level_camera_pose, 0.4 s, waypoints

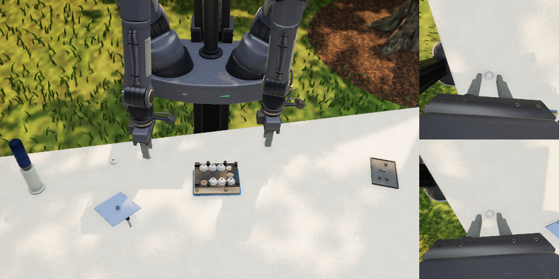R -197 888 872, 0 100 1, -9 1 -100, 33. L 199 899 937, 0 100 0, 0 0 -100, 33. Base. Camera 920, 0 69 72, 100 0 0
R451722468500600501491501400033 L550725484500600500500500400033 B500500500

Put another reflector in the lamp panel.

R451722468500600500491500400033 L550727484500600499498499400029
